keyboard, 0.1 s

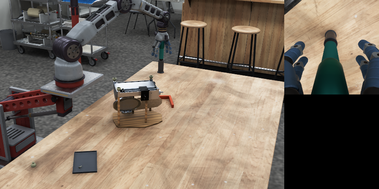R 150 681 2292, 1 100 0, 81 -1 58, 108, tips 18 -62 149, 18 62 149, -18 63 149, -18 -63 149. Base. Camera 825, 1 40 92, 100 -2 0

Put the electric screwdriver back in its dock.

> z18 thumb 0 -2 -1
